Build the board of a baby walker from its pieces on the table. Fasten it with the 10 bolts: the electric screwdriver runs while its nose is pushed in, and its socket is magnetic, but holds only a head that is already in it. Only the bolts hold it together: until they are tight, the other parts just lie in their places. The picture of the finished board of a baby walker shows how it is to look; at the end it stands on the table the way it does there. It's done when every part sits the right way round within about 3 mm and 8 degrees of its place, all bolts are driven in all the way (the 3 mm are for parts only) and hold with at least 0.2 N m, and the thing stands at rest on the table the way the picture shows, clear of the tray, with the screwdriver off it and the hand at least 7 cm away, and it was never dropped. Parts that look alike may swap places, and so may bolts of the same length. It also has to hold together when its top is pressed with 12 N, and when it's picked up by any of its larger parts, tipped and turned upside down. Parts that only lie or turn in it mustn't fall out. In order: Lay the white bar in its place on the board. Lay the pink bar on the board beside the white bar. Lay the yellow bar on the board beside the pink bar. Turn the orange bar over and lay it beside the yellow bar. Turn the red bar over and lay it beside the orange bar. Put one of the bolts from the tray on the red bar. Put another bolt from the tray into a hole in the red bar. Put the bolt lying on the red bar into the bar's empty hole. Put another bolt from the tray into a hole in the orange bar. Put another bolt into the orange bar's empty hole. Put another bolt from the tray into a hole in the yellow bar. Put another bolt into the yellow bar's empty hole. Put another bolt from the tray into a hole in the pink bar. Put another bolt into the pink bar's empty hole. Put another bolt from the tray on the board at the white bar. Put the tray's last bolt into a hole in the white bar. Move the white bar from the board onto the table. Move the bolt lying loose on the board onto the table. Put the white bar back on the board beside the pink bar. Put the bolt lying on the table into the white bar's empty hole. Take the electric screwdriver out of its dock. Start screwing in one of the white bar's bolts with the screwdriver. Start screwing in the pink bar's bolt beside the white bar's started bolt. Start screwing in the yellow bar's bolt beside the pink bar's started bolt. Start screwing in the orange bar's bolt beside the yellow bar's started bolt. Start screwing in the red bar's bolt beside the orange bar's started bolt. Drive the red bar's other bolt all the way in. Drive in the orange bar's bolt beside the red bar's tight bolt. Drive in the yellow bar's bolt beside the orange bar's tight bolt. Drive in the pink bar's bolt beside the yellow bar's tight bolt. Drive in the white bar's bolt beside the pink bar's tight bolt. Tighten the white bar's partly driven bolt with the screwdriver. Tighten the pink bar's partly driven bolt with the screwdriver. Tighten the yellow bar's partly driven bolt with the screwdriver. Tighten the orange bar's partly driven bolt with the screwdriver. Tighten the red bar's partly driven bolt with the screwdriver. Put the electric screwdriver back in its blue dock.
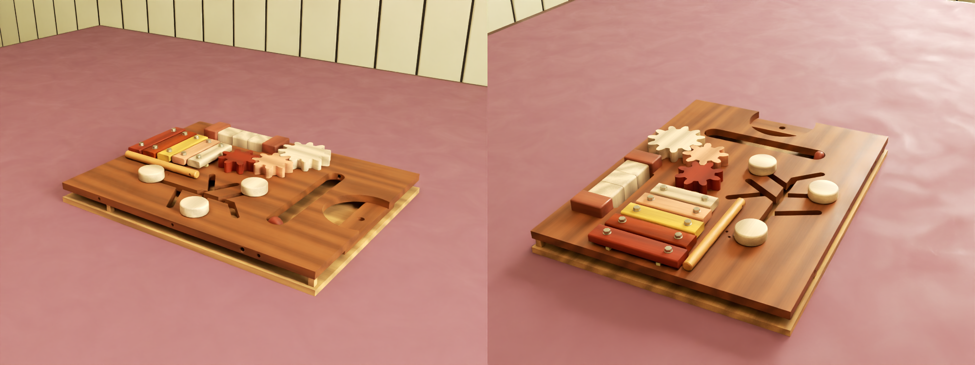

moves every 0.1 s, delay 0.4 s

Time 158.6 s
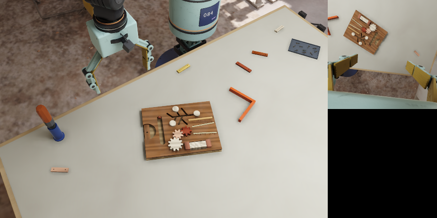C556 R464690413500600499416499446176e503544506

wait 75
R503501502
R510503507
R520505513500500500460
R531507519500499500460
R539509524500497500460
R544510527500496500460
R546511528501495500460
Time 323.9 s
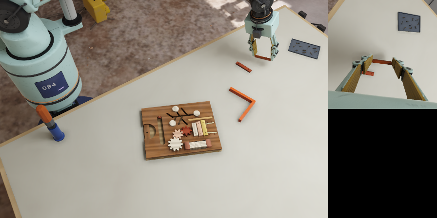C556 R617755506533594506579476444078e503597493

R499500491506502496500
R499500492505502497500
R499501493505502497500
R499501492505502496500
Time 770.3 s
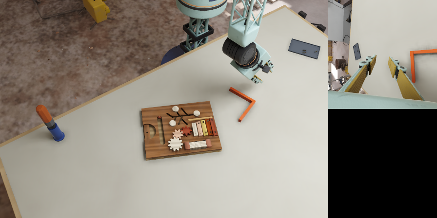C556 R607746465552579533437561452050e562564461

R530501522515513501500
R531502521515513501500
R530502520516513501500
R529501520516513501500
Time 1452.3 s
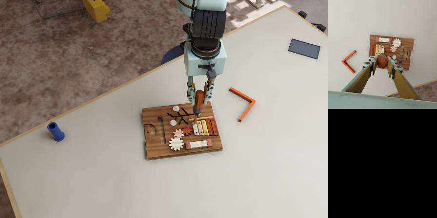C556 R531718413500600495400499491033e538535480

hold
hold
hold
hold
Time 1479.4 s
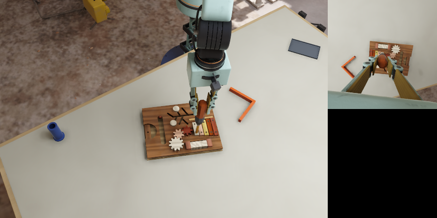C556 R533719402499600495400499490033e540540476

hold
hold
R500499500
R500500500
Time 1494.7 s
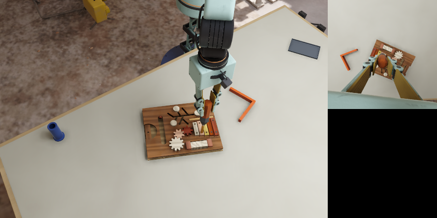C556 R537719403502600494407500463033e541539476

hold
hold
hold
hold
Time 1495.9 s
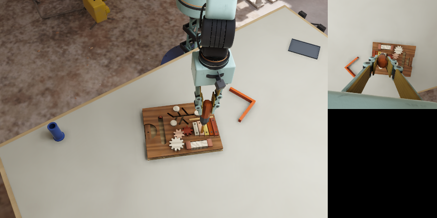C556 R537719403501600494400501490033e542539476

hold
R500502500
R500503500
hold
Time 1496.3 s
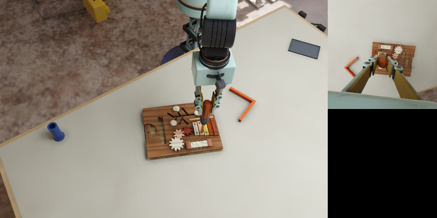C556 R537719403501600494400500490033e542539476

hold
R500503500
hold
hold
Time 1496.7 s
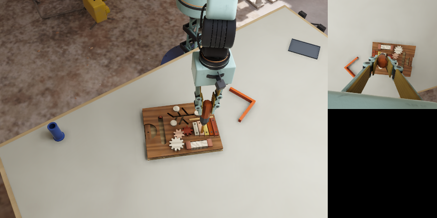C556 R537719403501600494400500490033e542539476

hold
R500503501
hold
R500503500
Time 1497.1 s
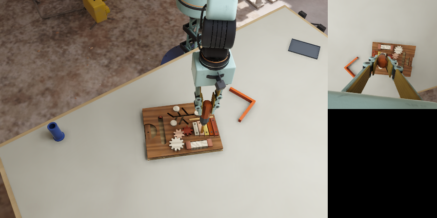C556 R537719403501600494400500490033e542539476

R500503500
R500504500
hold
hold
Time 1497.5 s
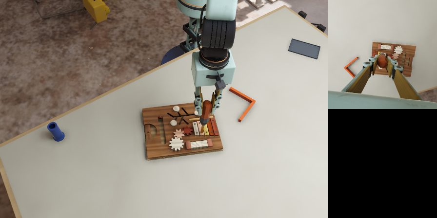C556 R537719403501600494400500490033e542539476

hold
hold
hold
hold
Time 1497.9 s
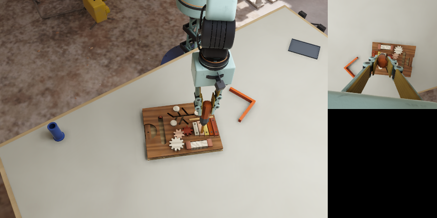C556 R537720403501600494400500490033e542539476

hold
hold
hold
R500504501
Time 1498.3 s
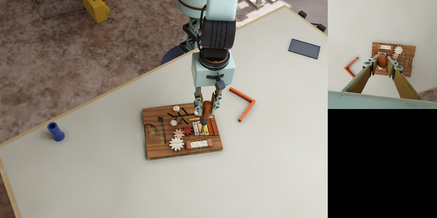C556 R537720403501600494400500490033e542539476

hold
hold
hold
R500503500
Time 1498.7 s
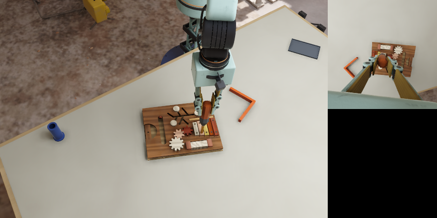C556 R537720403500600494400500490033e542539476

hold
R500503500501500500500
hold
hold
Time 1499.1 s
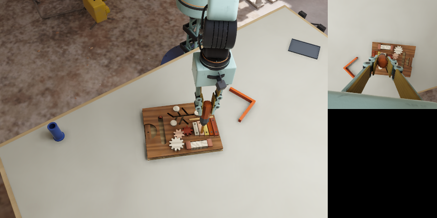C556 R537720403500600494400499490033e543539476

hold
hold
R500502501
hold
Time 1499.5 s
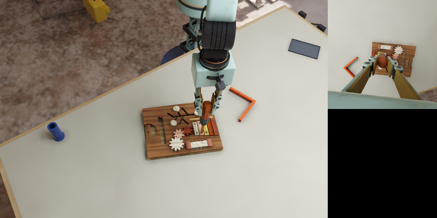C556 R537720403501600494401500490033e542540476

R500503501
hold
hold
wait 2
R500504500
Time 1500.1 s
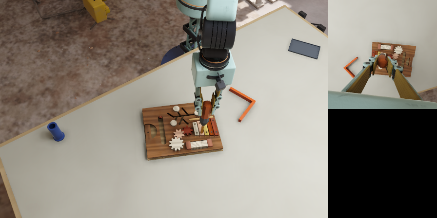C556 R537720403500600494400500490033e542540476

hold
hold
hold
hold
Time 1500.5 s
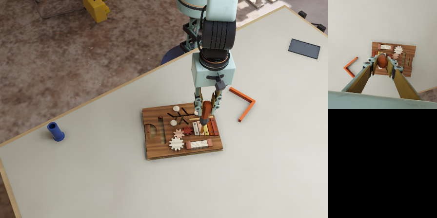C556 R537720403500600494400500490033e542540476

hold
hold
hold
hold
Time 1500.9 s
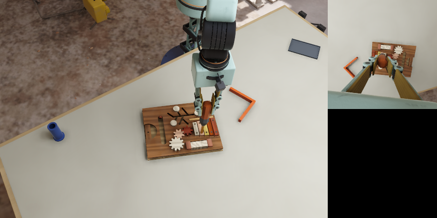C556 R537720403500600494400500490033e542540475

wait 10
R501499501
R501494501
R504491501
R508491500
R511492500
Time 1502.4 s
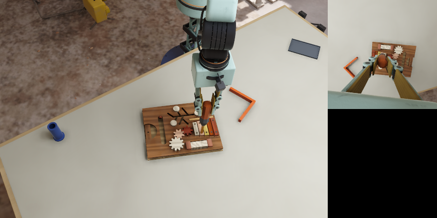C556 R537720403500600494400500490033e542540475

R510497500
R508500501
R506501501
hold
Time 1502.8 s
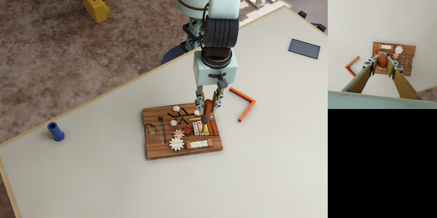C556 R538718403500600494400500490033e544538477

hold
hold
hold
hold
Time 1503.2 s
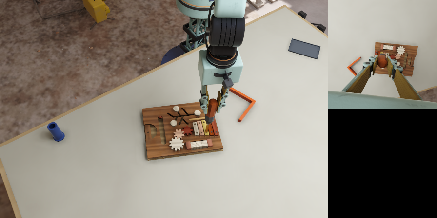C556 R542717403500600495400500490033e546538477

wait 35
R500499500
R500500499
R499500499
R499500499
R500500500
hold
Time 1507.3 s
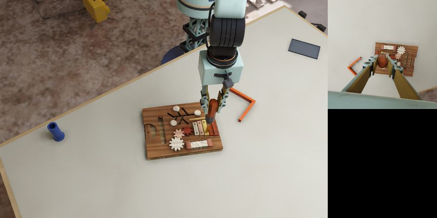C556 R542718403500600495400500490033e546538477

R500501501
hold
R500501500500497500500
R500499500500490500500
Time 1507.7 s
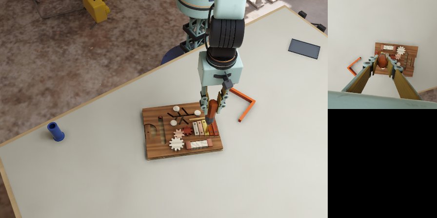C556 R542718403501600495400500490033e546539476

R500499500500484500500
R500499500500481500500
R501501500500480499500
R500500500500481499500
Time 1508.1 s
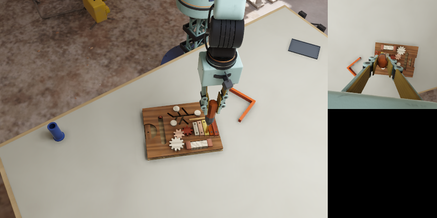C556 R542719403501600494401500489033e546539476

R499500500500484500500
R500499500500491500500
R500498501500500500500
R500499500500510499500
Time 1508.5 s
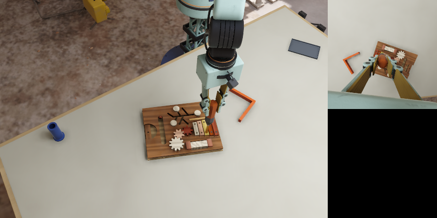C556 R542719403501600495407499464033e545539476

R500501500500517499500
R500501500500519500500
R500502500500519501500
R500501500500519501500
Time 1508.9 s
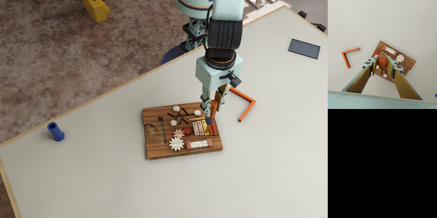C556 R542719403502600495413499451033e545539476

R500500500500517500500
hold
hold
hold
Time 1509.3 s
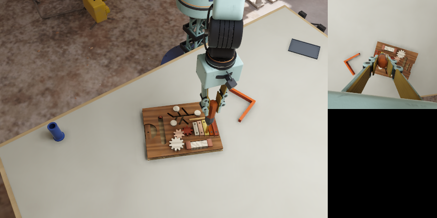C556 R542719403501600494404500472033e545539476

hold
hold
hold
hold
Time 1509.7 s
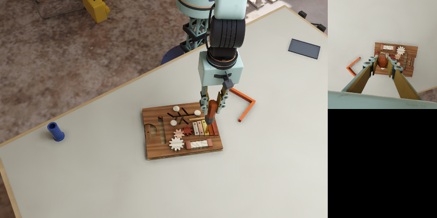C556 R542719403500600494401499490033e546539476

hold
hold
R501501500500501499500
hold
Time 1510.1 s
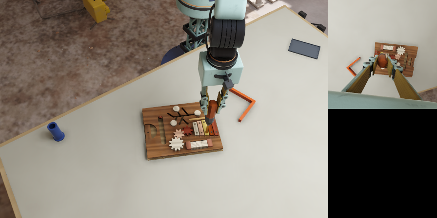C556 R542719403500600494401499490033e546539476

hold
hold
hold
R499501500
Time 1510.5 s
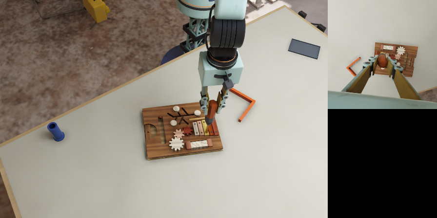C556 R542719403500600494401499490033e546539476

R499502500
R500503500
R500503500
hold
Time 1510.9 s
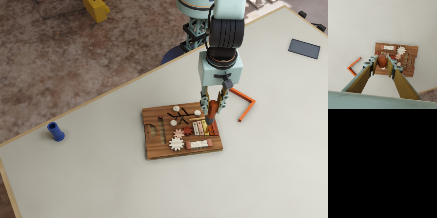C556 R542719403501600494400500491033e546539476

R499503500
R500504500
hold
hold
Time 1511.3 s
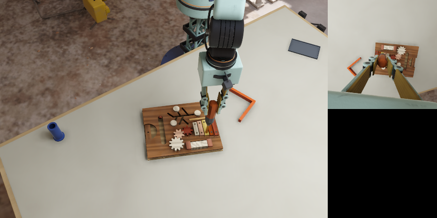C556 R542719403501600494400500490033e546539476

hold
R500504500
hold
hold
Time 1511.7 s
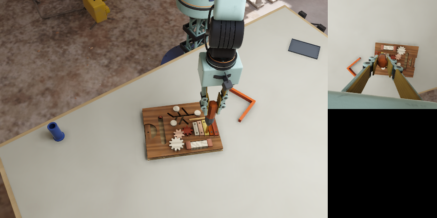C556 R542720403501600494400500491033e546539476

R500503501
hold
R500504500
hold
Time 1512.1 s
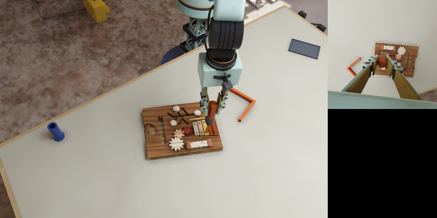C556 R542720403501600494400500491032e545539476

hold
hold
hold
hold
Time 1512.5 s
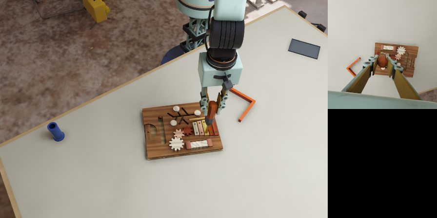C556 R542720403500600494400500490033e546539476

hold
R500504501
hold
R500503500
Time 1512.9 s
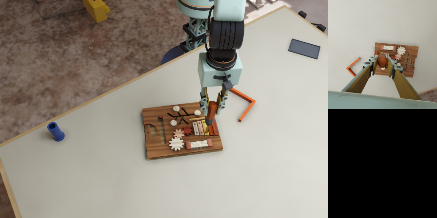C556 R542720403500600494400500491033e546540476

hold
hold
hold
hold
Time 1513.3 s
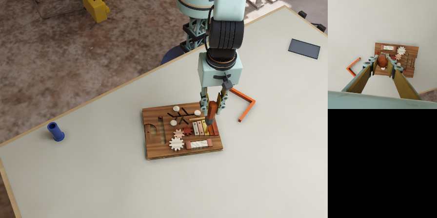C556 R542720403501600494400500490033e546539476

hold
hold
hold
hold
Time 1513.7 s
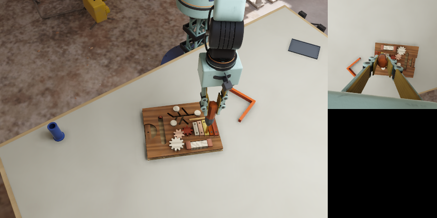C556 R542720403501600494400500491033e546540476

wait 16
R500500501
R500494501
R502490501
R506490501
R510491499
R511495499
R509498499
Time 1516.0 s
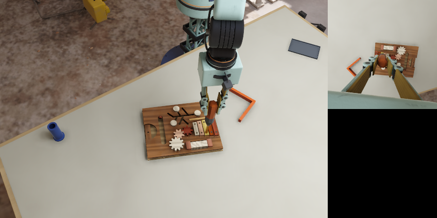C556 R542719403501600494400500491033e546539476

R506500500
R503500500
hold
hold
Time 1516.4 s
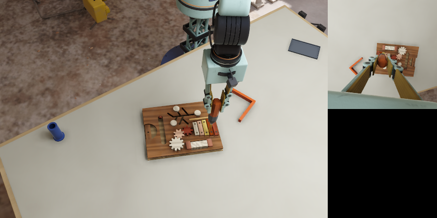C556 R546716403500600494400500491033e548537477

hold
hold
hold
hold
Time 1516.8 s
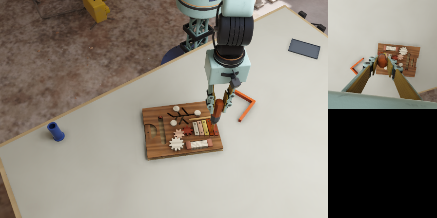C556 R547717403501600494400500491033e549537477

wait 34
R501500500
hold
R500501500
hold
R500500500
hold
R500500500
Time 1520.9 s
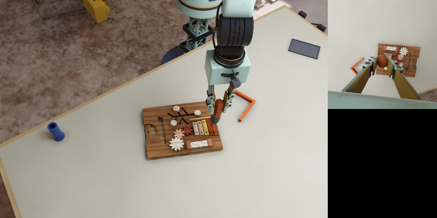C556 R548717403501600494400500490033e549537477

R500500500500496500500
R500499500500489500500
R500498500500483500500
R500499501500481500500
R500500501500481499500
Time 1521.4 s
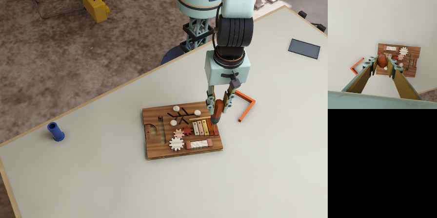C556 R547718403501600494400500490033e549538477

R500500500500481499500
R500499500500484500500
R500499500500492500500
R500498500500502500500
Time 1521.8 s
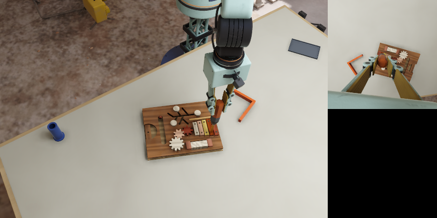C556 R548718403501600495405500470033e549538476

R499499500500511500500
R500500500500517500500
R500501500500519501500
R500501501500519501500
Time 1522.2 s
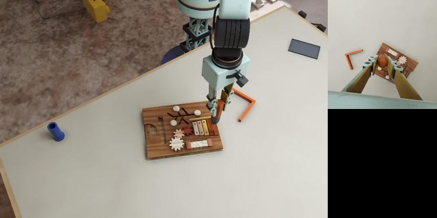C556 R548718403503600495413500451033e548538476

R500500500500519501500
R500499500500516500500
R500499500500508500500
hold
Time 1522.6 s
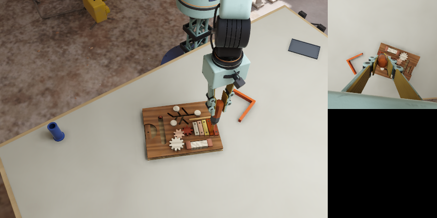C556 R547718403502600495405500469033e548538476

hold
hold
hold
hold
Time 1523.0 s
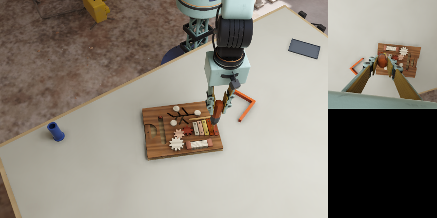C556 R547718403500600495400500490033e549538476

hold
hold
hold
hold
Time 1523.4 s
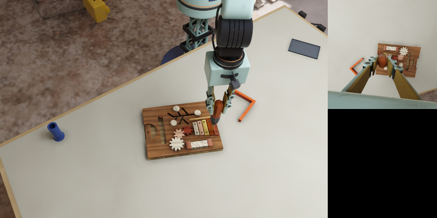C556 R547718403500600495401500490033e549538476

hold
hold
hold
hold
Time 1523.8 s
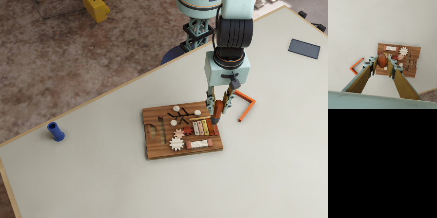C556 R547718403500600494401500490033e549538476

R500501500
R500503500
hold
R500503500
